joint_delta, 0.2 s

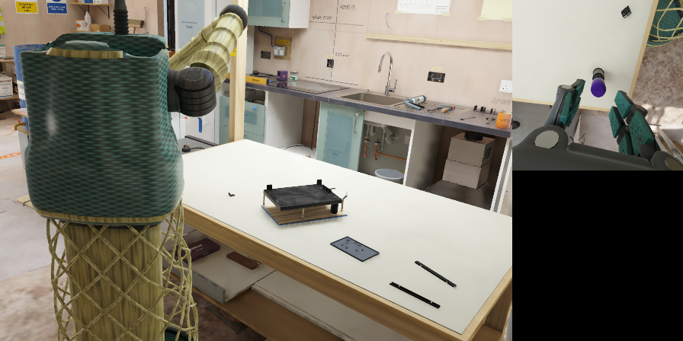R joints 117 11 47 97 117 52 27, 734 67 250, 3 2 -100, -66 75 0, 53. Torso joints 753. Base. Camera -1361 -482 800, 94 4 -34, 5 -100 4

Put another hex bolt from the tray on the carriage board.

R504511494508498497505500 B500500486
